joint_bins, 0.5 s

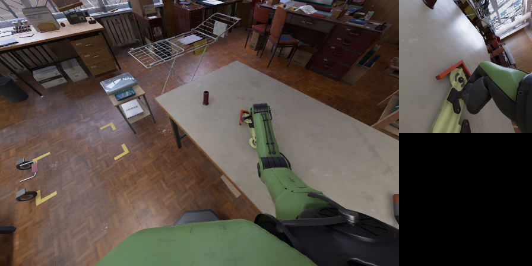R joints 33 19 64 -60 -7, 651 -389 816, -3 -34 -94, 100 -9 0, 0, tips 20 43 83, 18 47 124, 6 44 74, -10 40 66. Torso joints 702. Base. Head -5 54. Camera 123 -7 1448, 59 -5 -81, -9 -100 0

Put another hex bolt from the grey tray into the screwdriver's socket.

124 126 136 126 132 0 128 128 126 128 128 128 128 128 128 128 128 128 128 128 128 128 128 128
